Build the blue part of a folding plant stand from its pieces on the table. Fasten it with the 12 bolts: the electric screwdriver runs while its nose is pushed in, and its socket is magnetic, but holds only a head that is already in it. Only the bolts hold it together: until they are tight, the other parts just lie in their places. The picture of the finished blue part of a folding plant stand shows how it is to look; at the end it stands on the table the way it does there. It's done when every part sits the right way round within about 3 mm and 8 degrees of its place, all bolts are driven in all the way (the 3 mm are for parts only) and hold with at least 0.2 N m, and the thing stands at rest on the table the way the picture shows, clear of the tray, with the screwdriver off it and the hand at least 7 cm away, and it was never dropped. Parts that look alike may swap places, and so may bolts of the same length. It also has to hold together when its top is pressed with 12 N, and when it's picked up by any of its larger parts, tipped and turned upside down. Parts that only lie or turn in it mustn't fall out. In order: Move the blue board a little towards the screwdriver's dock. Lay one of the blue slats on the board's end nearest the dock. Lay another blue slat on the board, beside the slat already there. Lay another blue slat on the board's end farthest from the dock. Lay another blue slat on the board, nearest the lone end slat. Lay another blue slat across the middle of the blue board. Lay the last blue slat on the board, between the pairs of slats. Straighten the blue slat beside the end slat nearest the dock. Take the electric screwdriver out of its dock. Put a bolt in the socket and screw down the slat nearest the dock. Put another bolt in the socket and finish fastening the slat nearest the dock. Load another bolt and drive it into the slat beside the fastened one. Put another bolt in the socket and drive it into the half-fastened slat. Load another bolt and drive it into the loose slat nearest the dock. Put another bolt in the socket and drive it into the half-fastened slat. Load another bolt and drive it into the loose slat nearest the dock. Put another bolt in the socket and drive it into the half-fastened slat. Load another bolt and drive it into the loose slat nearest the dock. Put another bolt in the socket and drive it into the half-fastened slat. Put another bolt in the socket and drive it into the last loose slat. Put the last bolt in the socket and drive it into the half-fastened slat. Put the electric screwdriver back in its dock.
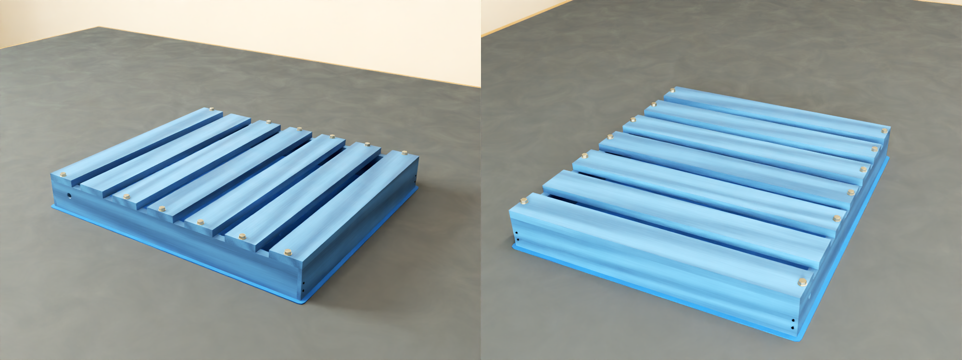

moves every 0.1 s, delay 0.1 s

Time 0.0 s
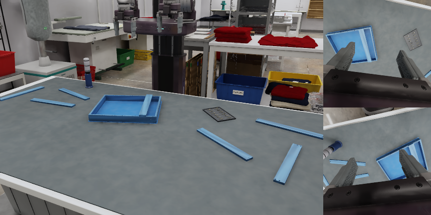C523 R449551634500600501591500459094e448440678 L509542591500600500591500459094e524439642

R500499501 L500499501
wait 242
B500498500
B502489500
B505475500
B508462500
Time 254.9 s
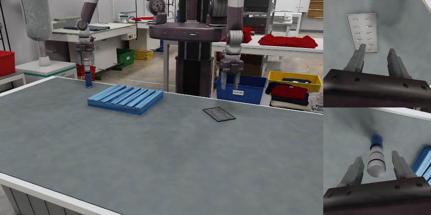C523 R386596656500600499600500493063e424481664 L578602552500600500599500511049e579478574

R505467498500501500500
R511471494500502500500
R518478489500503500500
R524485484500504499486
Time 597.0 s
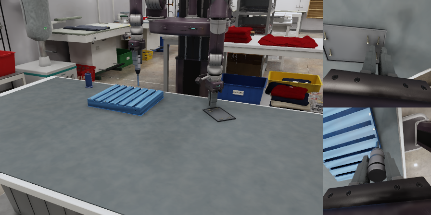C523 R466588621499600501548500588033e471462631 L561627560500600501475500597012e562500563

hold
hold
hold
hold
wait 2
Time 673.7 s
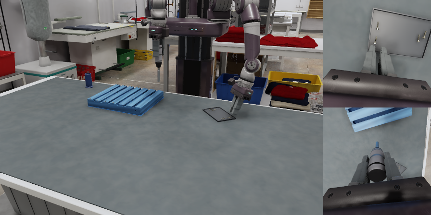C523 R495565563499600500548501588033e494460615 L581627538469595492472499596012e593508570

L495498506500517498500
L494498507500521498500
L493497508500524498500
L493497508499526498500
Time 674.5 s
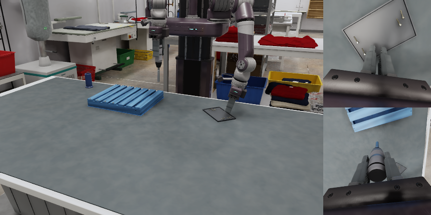C523 R495565563499600500548501588033e494460615 L576627544478597510543500591012e585507567

L494499507499527498500
L494499507498526498500
L493499506498526498500
L493499506498526498500
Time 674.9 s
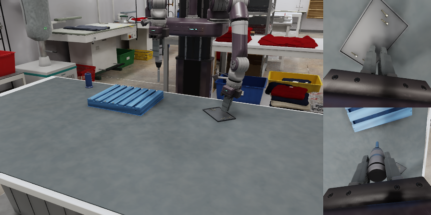C523 R495565563498600500548501588033e494460615 L573627546487598515576500565012e580507567

L494498506497526498500
L494498506497526499500
L494499507497526499500
L494499506497526497500
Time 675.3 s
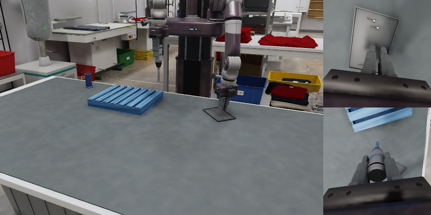C523 R495565563499600500548501588033e494460615 L570627548495599515595500530012e575506567

L493498505497526497500
L492498505497526500500
L492499506498526502500
L493499505498526502500
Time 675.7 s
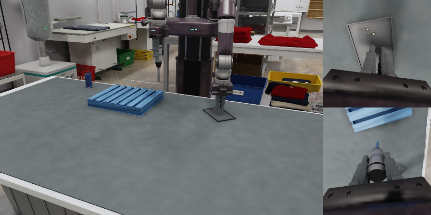C523 R495565563499600500548501588033e494460615 L567626550501599511599500489012e569504569

L493499506497526503500
L492498506497526503500
L492498505497526502500
L492499506497526502500
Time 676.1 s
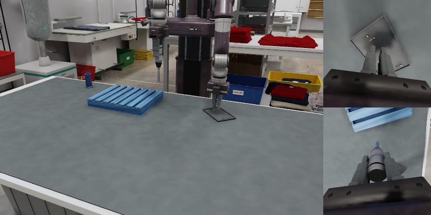C523 R495565563499600500548501588033e494460615 L564626552501600507587502450012e567503570

L492498505497526502500
L492498505497526501500
L492499506498525500500
L493500505498522501500
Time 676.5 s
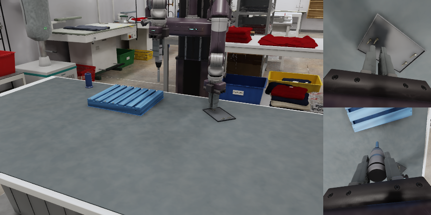C523 R495565563499600500548501588033e494460615 L560626554501600502560501420012e564501571

L494501504498519502500
L496502503499514501500
L497502502500509501500
L498501502500505501500
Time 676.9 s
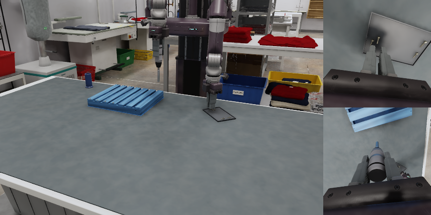C523 R495565563499600500548501588033e494460615 L558627555499600501540501409012e563502572

hold
L500500501
hold
hold
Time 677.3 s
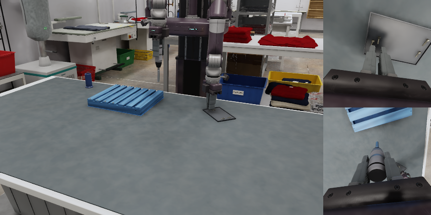C523 R495565563499600500548501588033e494460615 L558628555499600501539501408012e563503572

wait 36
L502499502
L506500504
L510501505
L512501507500501499500
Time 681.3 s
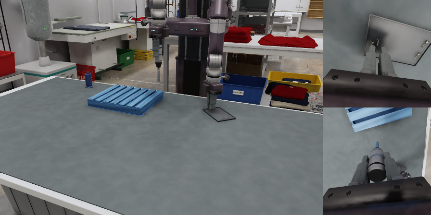C523 R495565563499600500548501588033e494460615 L560628556499600501539501408012e565503572

L514501508
L513502507
L510503506
L507503504
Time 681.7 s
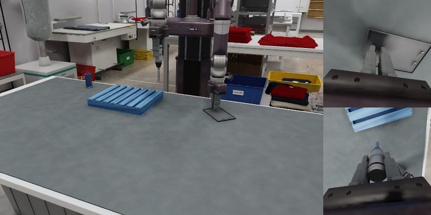C523 R495565563499600500548501588033e494460615 L566629558500600501538501408012e568504572

L504503503
L501503502
L500502502
L499501502
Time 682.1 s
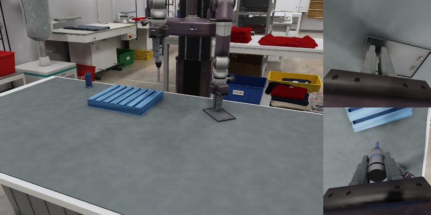C523 R495565563499600500548501588033e494460615 L567631559500600501538501408012e569505572

L499500501499500500500
L500499501
hold
hold
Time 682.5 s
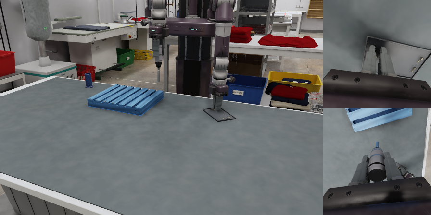C523 R495565563499600500548501588033e494460615 L567632559500600500538500408012e569505572

L500499501500500500495
hold
hold
hold
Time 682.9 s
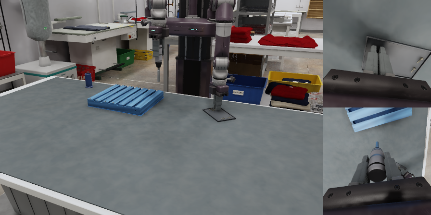C523 R495565563499600500548501588033e494460615 L567632559500600500538500408006e569505572

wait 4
L499498501
L499497501
L500496502
L500495501
L501494499500499500500
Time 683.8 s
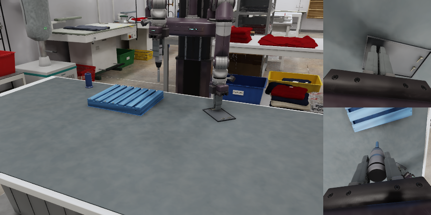C523 R495565563499600500548501588033e494460615 L567630559500600500538500408006e569504572

L503495496500498500500
L505497493500497500500
L507499491500496500500
L508499489500495500500
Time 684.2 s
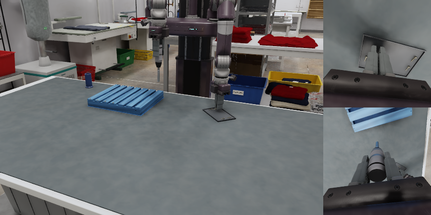C523 R495565563499600500548501588033e494460615 L570629556500600500542500409006e571504571

L509499489500495499500
L508499490499496499500
L506500492499497500500
L504501495500498500500
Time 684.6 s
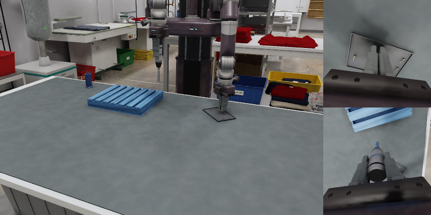C523 R495565563499600500548501588033e494460615 L573630551500600500548500412006e574505570

L502502497
L501503500
L500502502
L499501501500499500505
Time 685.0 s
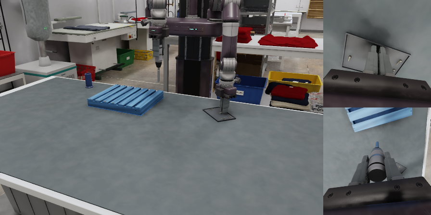C523 R495565563499600500548501588033e494460615 L574631550500600500549500413006e575506569

hold
L500499501
hold
hold
L500498501
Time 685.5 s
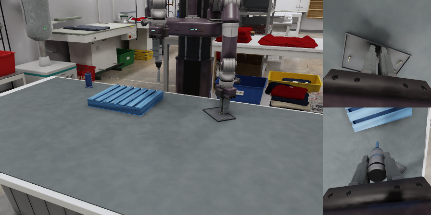C523 R495565563499600500548501588033e494460615 L574631550500600501550501413011e575507569

L500497501
L500495501
L499494501
L497494500
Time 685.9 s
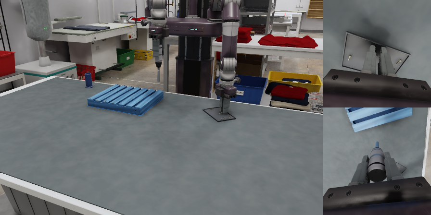C523 R495565563499600500548501588033e494460615 L574630550500600500550500413011e575505569

L494494498
L490495496
L488495495
L490496496
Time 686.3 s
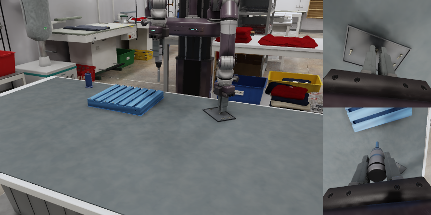C523 R495565563499600500548501588033e494460615 L570628548500600501550500413011e572504569

L493497497
L497498498
hold
hold
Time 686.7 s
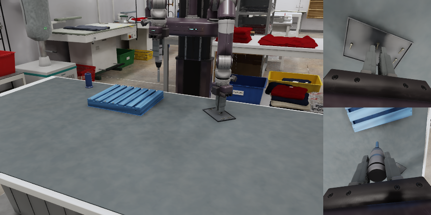C523 R495565563499600500548501588033e494460615 L568628547500600501550500413011e571504569

hold
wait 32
L500499502499498500500
L500499502499495500500
L500499501500491500500
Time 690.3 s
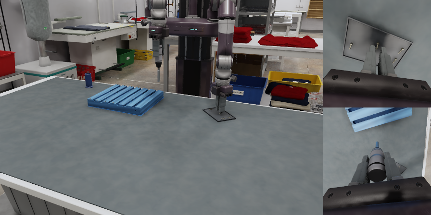C523 R495565563499600500548501588033e494460615 L568628547500600500552500414011e571504569

L500498501500486500500
L501498502500480500500
L502498503500476500500
L502499503500474500500
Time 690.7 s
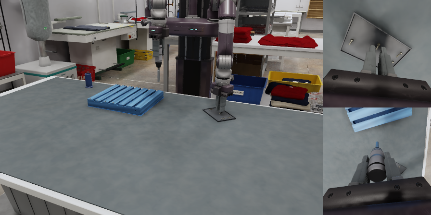C523 R495565563499600500548501588033e494460615 L569628547500600500572500430011e571504569

L501499503500474500500
L501498503500474499500
L502498502500473499500
L502499502500473500500
